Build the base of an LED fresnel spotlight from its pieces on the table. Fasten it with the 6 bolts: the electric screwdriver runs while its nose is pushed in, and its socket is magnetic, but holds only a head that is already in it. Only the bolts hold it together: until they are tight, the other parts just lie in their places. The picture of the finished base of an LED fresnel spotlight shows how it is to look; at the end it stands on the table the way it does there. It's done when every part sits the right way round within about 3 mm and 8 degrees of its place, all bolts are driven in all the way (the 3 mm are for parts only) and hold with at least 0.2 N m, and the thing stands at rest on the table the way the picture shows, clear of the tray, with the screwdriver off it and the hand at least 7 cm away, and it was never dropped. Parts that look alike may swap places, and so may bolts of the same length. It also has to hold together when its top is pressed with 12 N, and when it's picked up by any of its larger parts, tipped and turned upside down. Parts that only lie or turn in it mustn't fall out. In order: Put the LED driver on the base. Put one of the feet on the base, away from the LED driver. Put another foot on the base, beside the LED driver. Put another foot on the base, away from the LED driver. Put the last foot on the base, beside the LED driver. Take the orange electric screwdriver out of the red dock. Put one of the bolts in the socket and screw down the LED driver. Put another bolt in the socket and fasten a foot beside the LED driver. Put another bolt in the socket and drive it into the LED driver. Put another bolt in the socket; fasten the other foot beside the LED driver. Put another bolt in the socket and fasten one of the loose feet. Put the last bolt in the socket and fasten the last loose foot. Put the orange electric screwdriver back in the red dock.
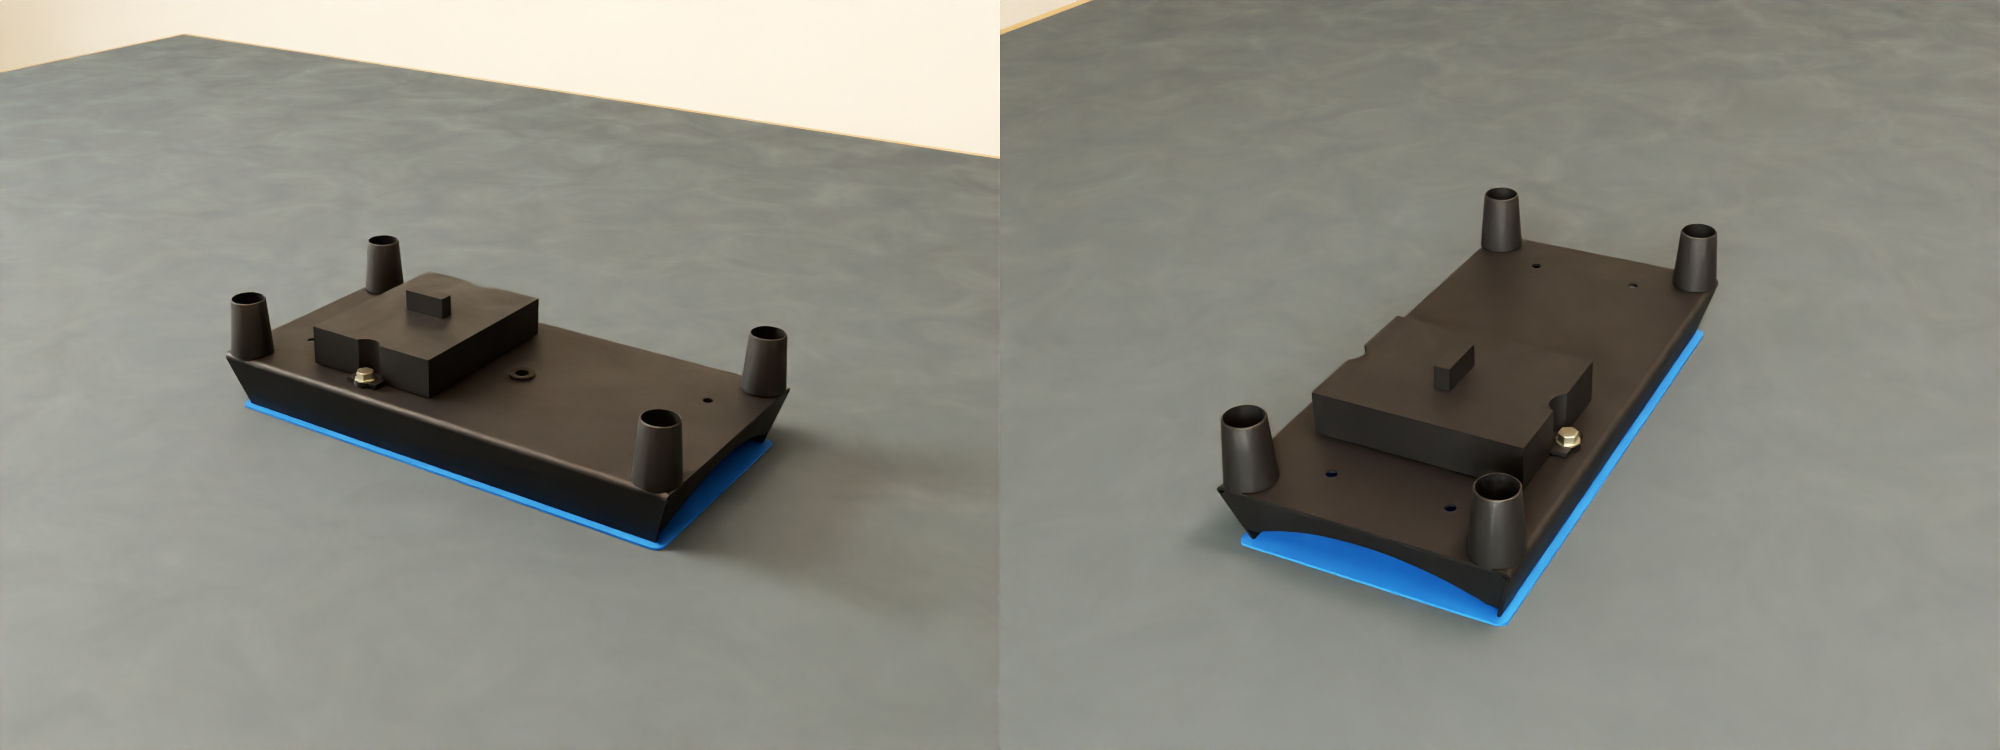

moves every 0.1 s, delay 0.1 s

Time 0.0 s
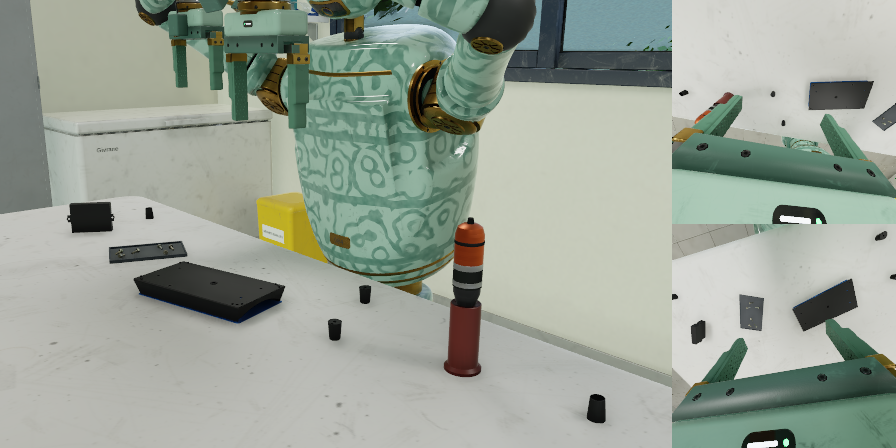C515 R440514548500600499566499425110e408474611 L479520456500600501434500576110e549487455

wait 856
R500501500e500497501 L500501500
hold
Re500491502 Le502493501
Re499489502
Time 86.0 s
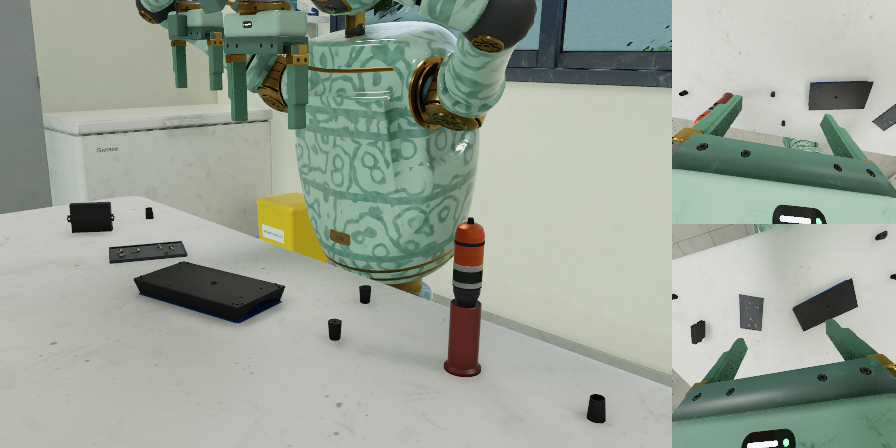C515 R440515548500600499566499425110e409473612 L479521456500600501434500576110e549486455

Re499488502
Re499490501
Re500489502
hold
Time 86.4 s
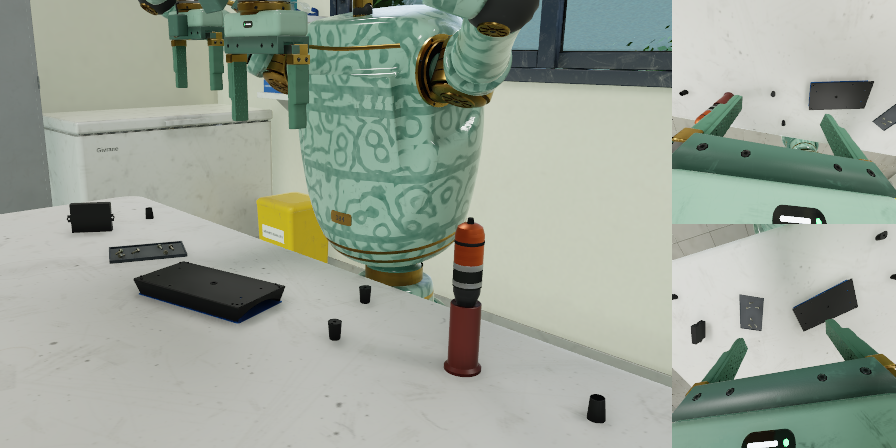C515 R440514548500600499566499425110e409468612 L479521456501600501434500575110e550482456

R501499501e501491502 L501499501e502495501
hold
Re501490501 Le502492502
L501499501
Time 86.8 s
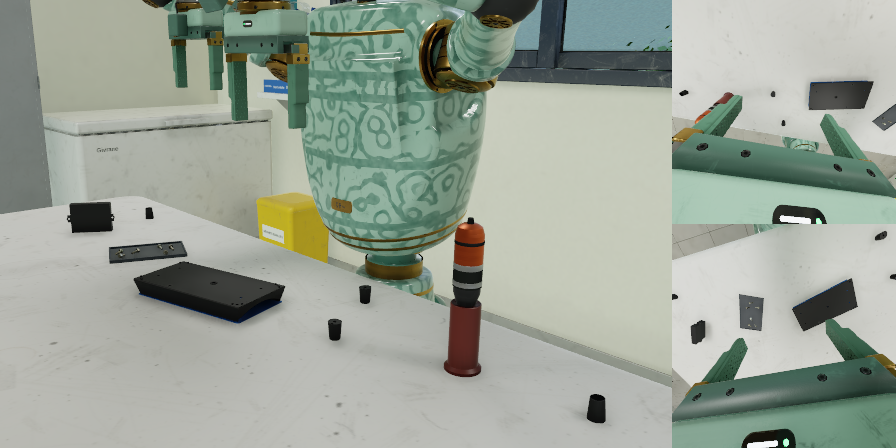C515 R441515548501600500566499425110e409464613 L480521456501600501434500575110e551479456

R500498500
hold
hold
hold
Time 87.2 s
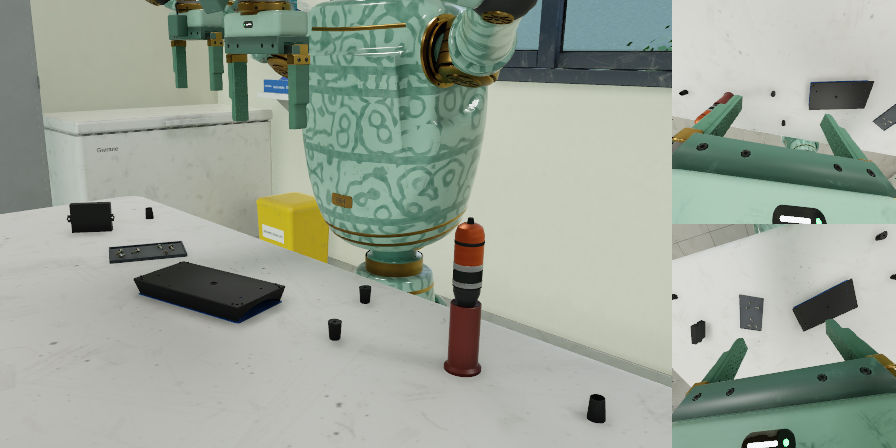C515 R440514547500600499566499425110e409463613 L479521456500600501434500575110e551478457

hold
hold
L500500500
hold
hold
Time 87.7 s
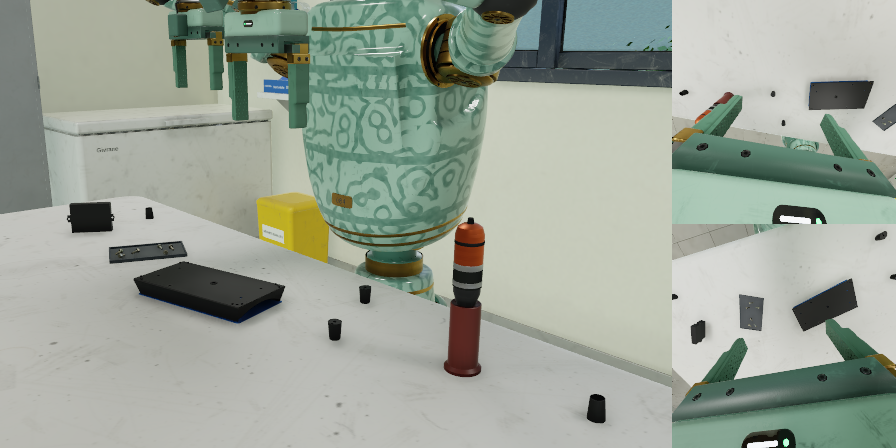C515 R440514548500600499566499425110e409463613 L480520456500600501434500575110e551478457

B504503500
B509507500
B514510499
B515511499
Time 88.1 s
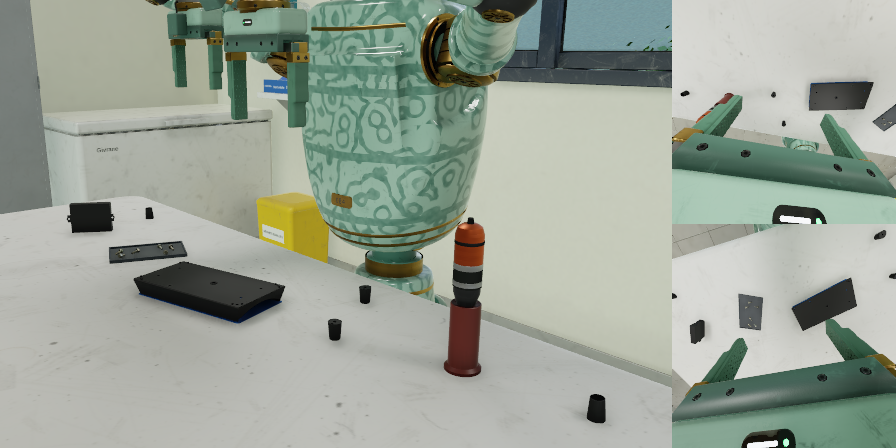C515 R440514546500600499566499425110e409463611 L479520454500600500434500575110e551478454

B513509499
B508506500
hold
hold
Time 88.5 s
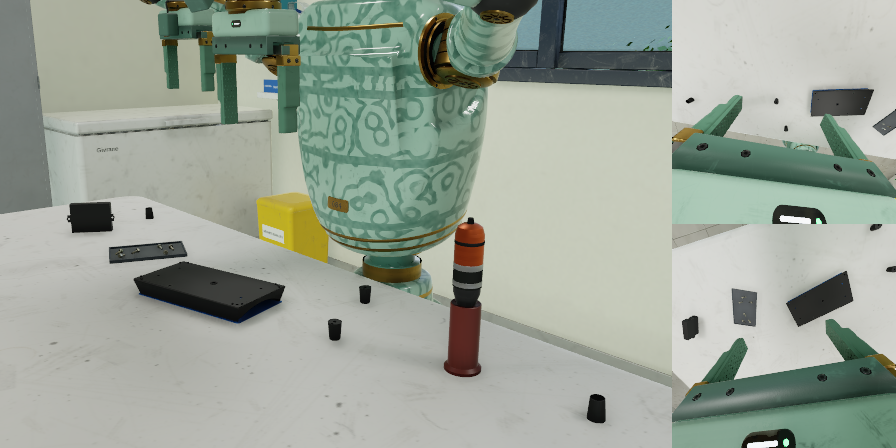C515 R438514539500600499566499425110e407463605 L477521447500600501435500576110e549478448

hold
hold
hold
hold
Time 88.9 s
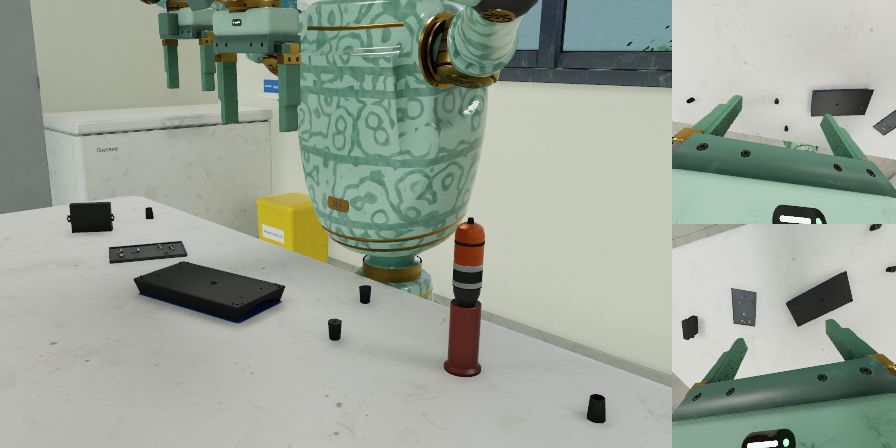C515 R438514539500600499566499425110e407463605 L477520447500600501435500576110e549478448

hold
hold
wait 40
R500500501500501500486
R496503505500506500500
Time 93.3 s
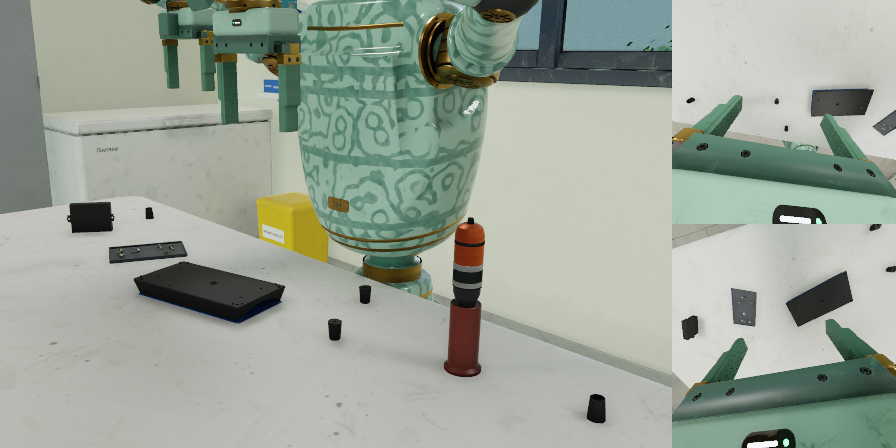C515 R439514539500600499566499425110e407463605 L477520447500600501435500576110e549478448

R491507509500513500478
R482513517500524500500
R475518523500535500486
R470522528500542500500
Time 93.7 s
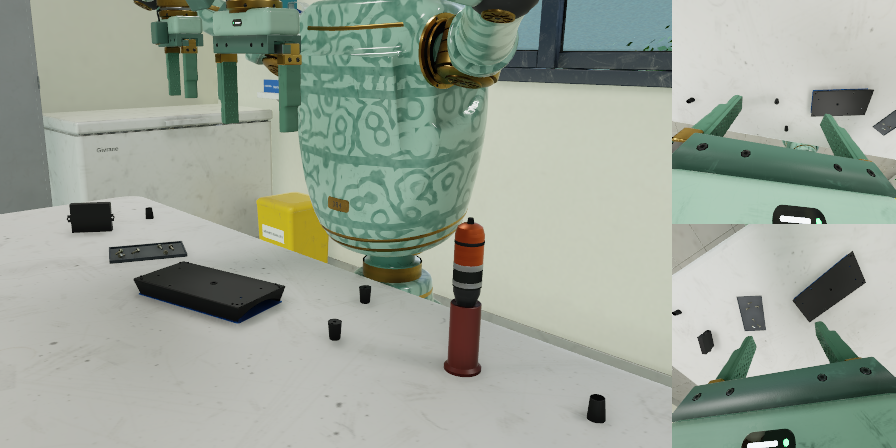C515 R433518544500600499544499410070e406466610 L477520447500600501435500576110e549478448

R467525531500545500487
R465524532500546501500
R466523532501545501487
R467522532501545500500
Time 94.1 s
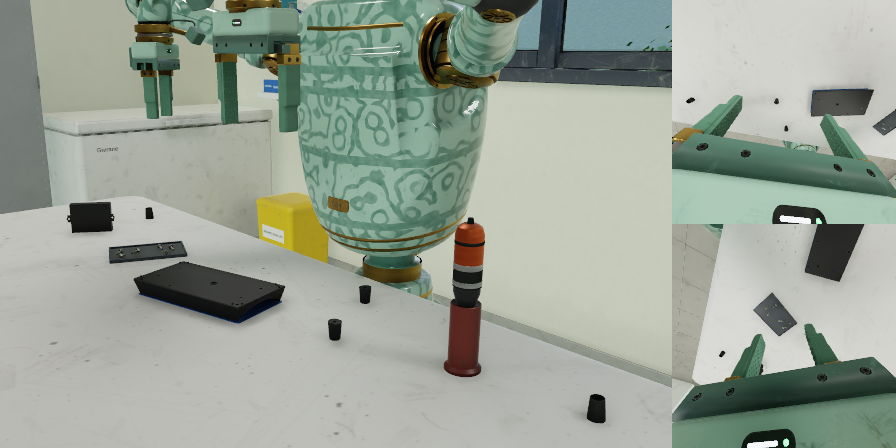C515 R419529557500600499479499402043e403475626 L477520447500600501435500576110e549478448

R467522534500546500496
R467521534500546501500
R468521532501546501497
R467521531501546501500
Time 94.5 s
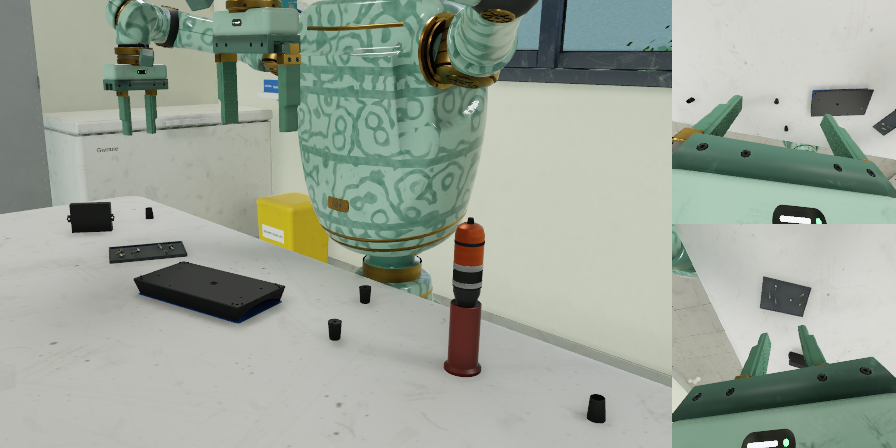C515 R405538571500600499423499437036e405485642 L477520447500600501435500576110e549478448

R465521533500546501500
R465521534500545501500
R466522534500545500500
R466523532500546500500
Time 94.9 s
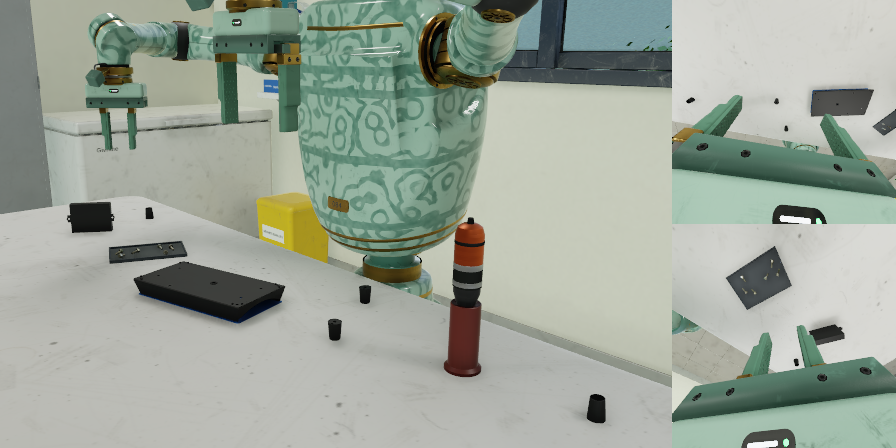C515 R390548585499600499400499499036e410492654 L477520447500600501435500576110e549478448

R466523530501545501500
R466524531501546501500
R468526530500545501500
R469528530500546501500
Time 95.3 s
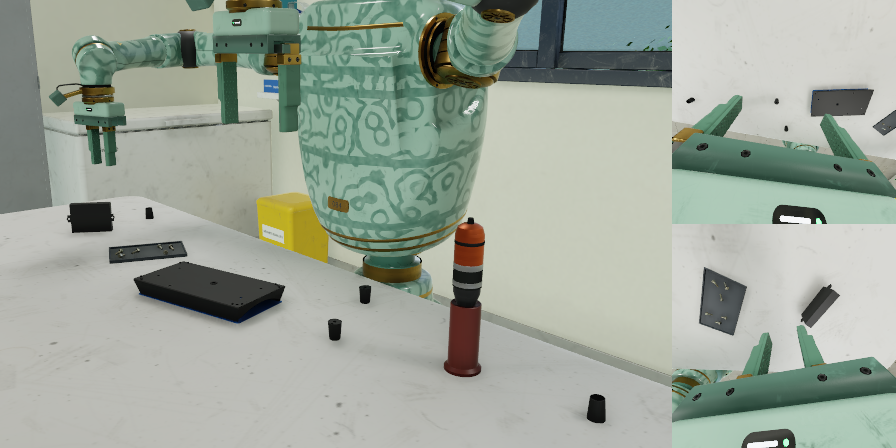C515 R376558599500600500422500562036e413496660 L477520447500600501435500576110e549478448

R470529528500544501500
R475529523500539501500
R482528517500531501500e497501496
R489522510500520501500
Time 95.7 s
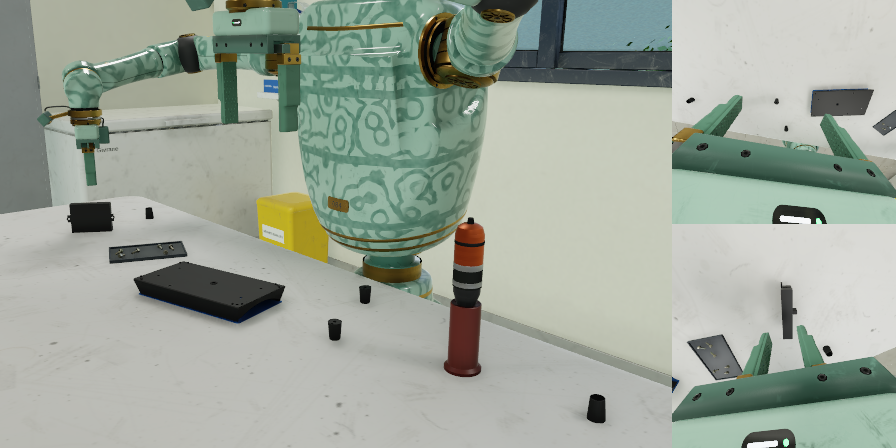C515 R365571610500600500471500596036e414499661 L477520447500600500435500576110e549478448

R495514504500509501500
hold
R500501499
hold
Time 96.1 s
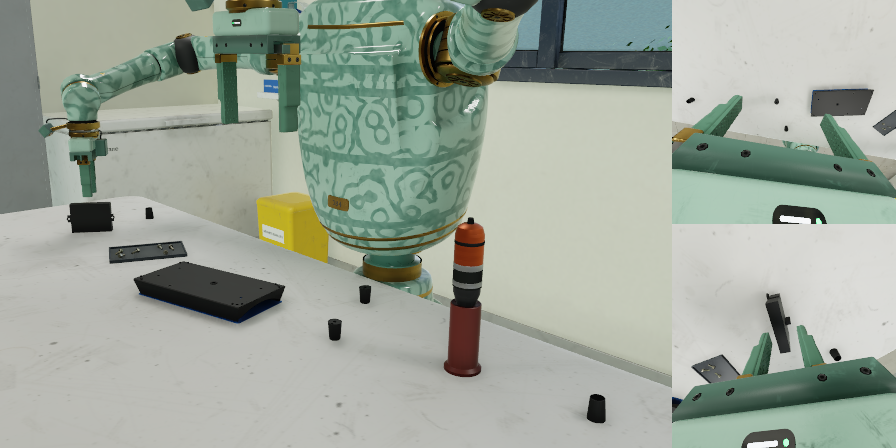C515 R363576612499600500484500599036e413499660 L477520447500600501435500576110e549478448

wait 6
R500500500500501500500
hold
hold
hold
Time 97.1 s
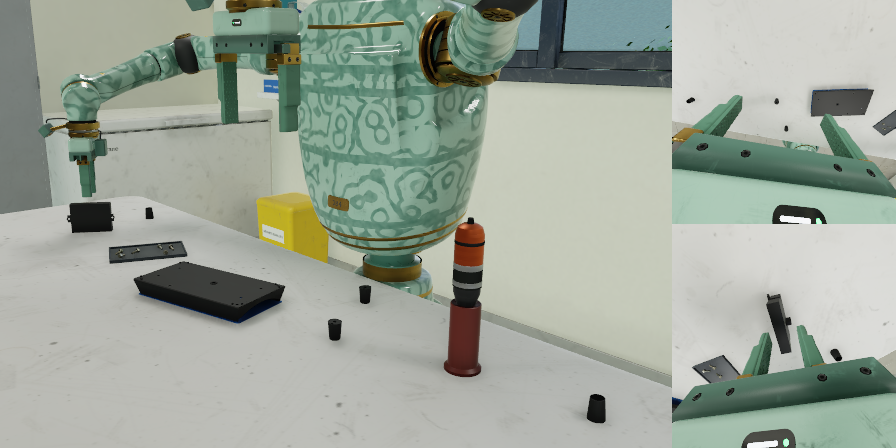C515 R363576612499600500484500599036e413499660 L477520447500600501435500576110e549478448

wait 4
R501500500
R501503499
R501506497
R501510496
R501512497
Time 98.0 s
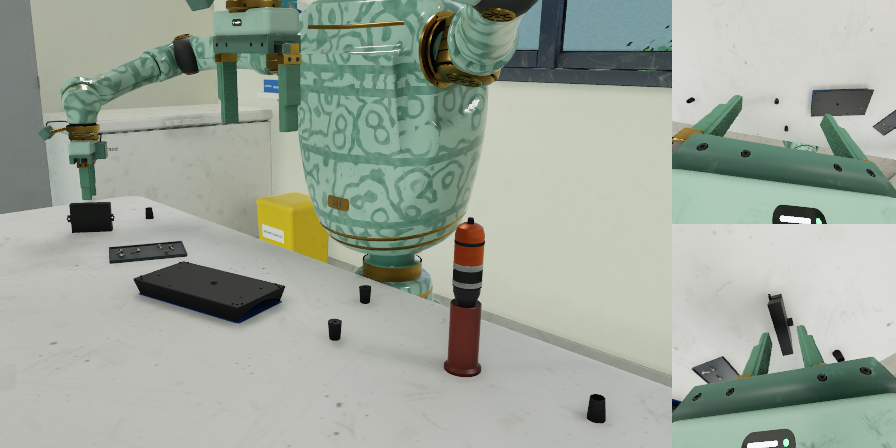C515 R363578611499600500484500599036e413500659 L477520447500600501435500576110e549478448

R501513499
R501512500
R500509500
R500506500
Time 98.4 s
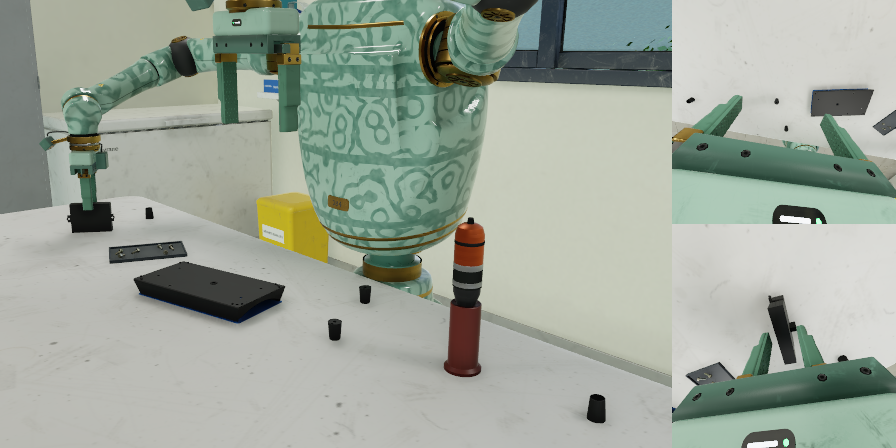C515 R363584611499600500484499599036e411501657 L477520447500600501435500576110e549478448

R501504500
hold
hold
R500499500500500500464
hold
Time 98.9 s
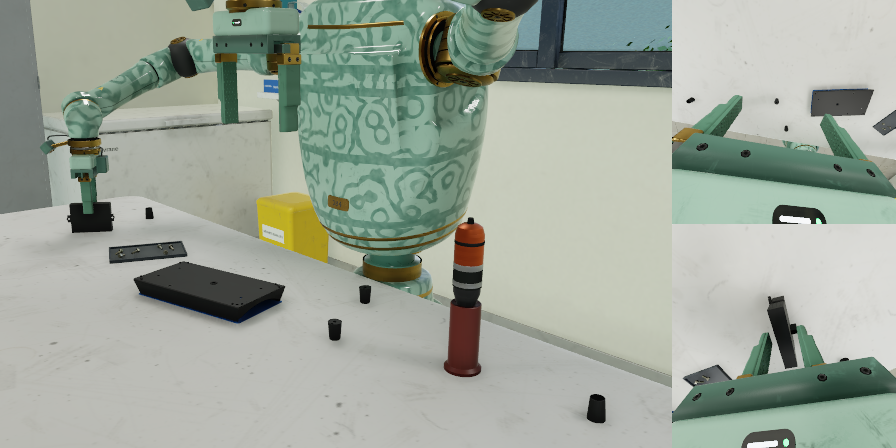C515 R363585610499600500484500599036e411502657 L477520447500600501435500576110e549478448

hold
hold
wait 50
L501500500500500500478
R500498500 L502501505502497501500
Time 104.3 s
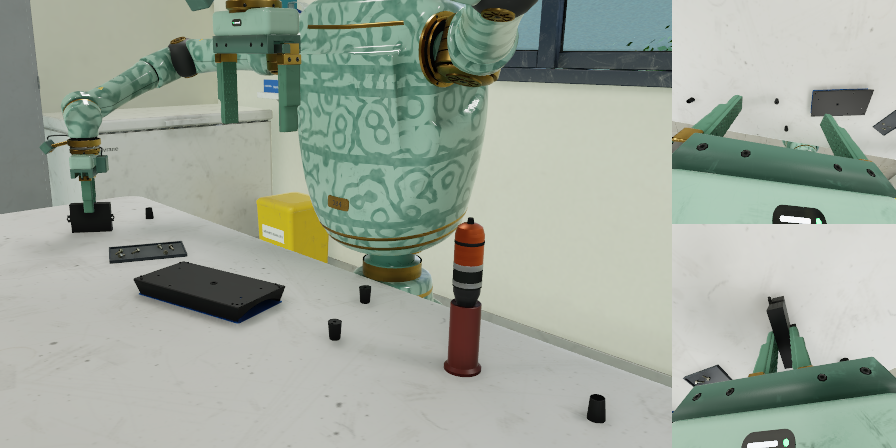C515 R363585610499600500484500599017e411502657 L477520447500600501435500576110e549478448

R501495500 L504503513505493504467
R502488499500498500500 L507506525511486507500
R504482498500495500500 L510509536517478510478
R511477492500487500500 L512512546522472511500
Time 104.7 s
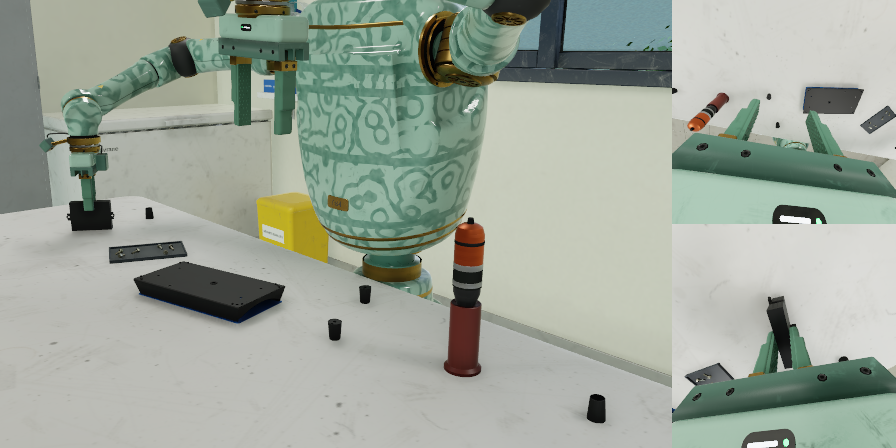C515 R363583610499600500483500599017e411501657 L479522453495600508427491568065e554479447

R519475484501477499500 L513515550526471510484
R528476476501468498500 L513517551529471509500
R535480471501461496500 L512518550531472507497
R540482468501457496500 L511519550533473505500
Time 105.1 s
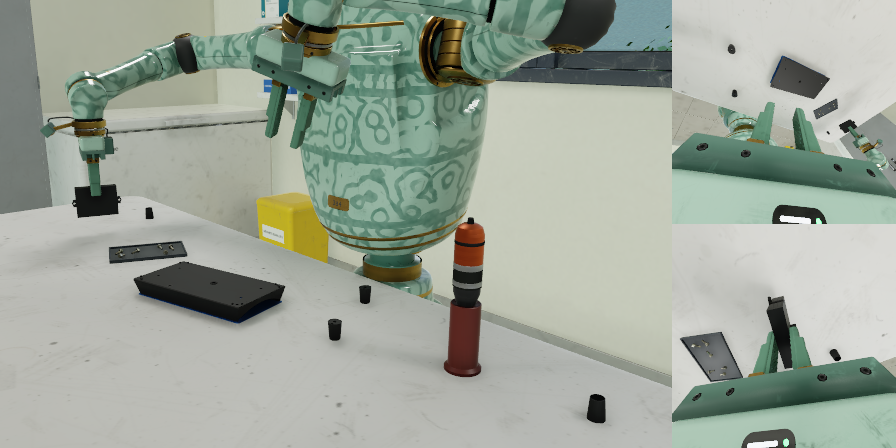C515 R371574604500600501454499589017e413499659 L483528473472590535410463524027e571488447

R541484467501456496500e492492487 L509520549534475503500
R542486466500456496500 L506521548536477501500
R541487466500456495500 L502522546538480500500
R542489466500456494500e486491474 L497525542539482499500
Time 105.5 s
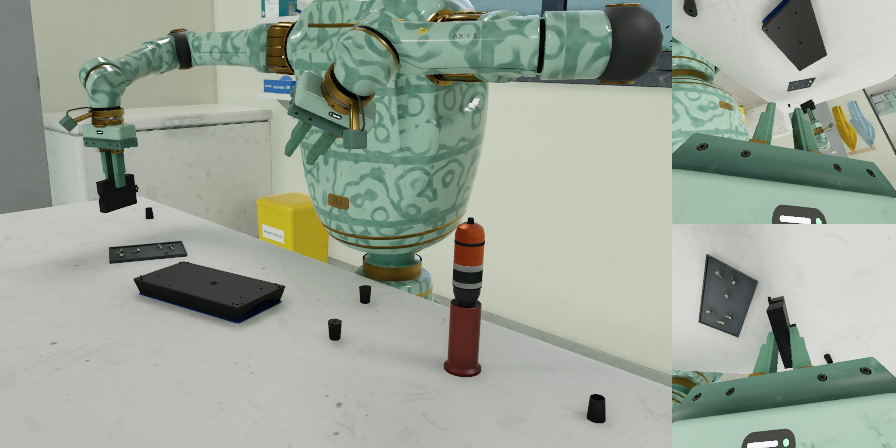C515 R387567590503600504410501544017e410496654 L487536493451565558413461471024e586497451

R542489465499456494500 L491527537539484497500
R536490471499463495500 L487524528535489496500
R528491478499471496500 L486517519527493497500
R523493483499476496500 L486514514522495498500
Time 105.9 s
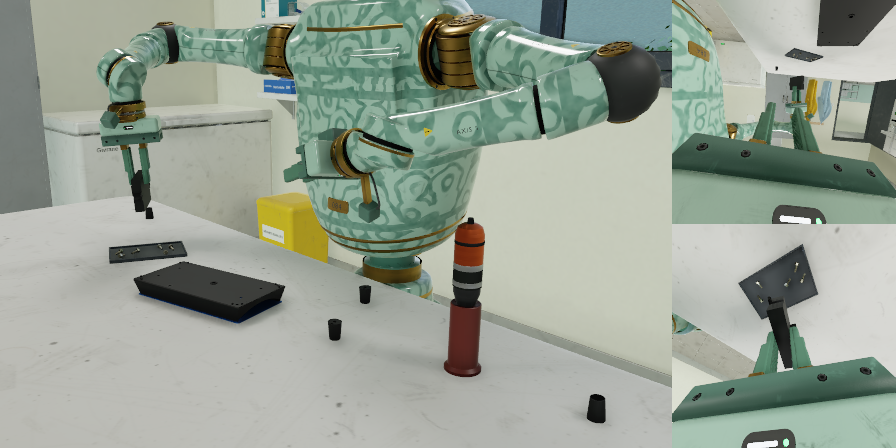C515 R404562576507600507402508484017e404493643 L484547508439531573422491438024e585509451

R521494483499478496500 L485513512520496498500
R526493479498473496500 L481512510521497497500
R533491473498465495500 L476510510521497497500
R539490468498460493500 L478507509516498498500e487544519
